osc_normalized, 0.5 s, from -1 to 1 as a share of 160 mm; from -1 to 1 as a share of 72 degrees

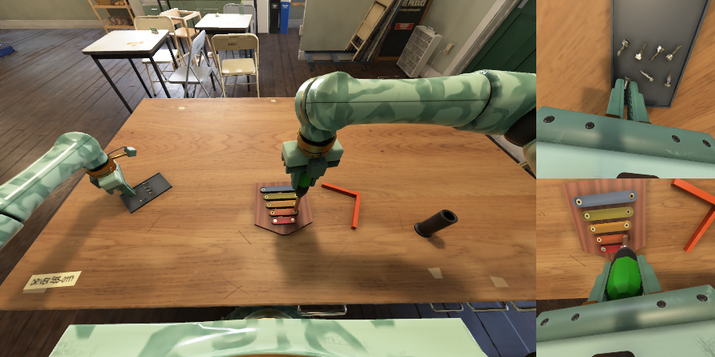R 423 -91 184, 1 0 -100, 17 -99 0, 34. L 510 476 15, 0 0 -100, -80 -60 0, 7. Base. Camera 166 -1 542, 60 -1 -80, -1 -100 0

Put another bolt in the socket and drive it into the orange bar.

[-0.003, 0.008, -0.006, 0.000, 0.000, 0.000, 1.00, 0.000, 0.000, 0.000, 0.000, 0.000, 0.000, 0.85, 0.000, 0.000, 0.000]
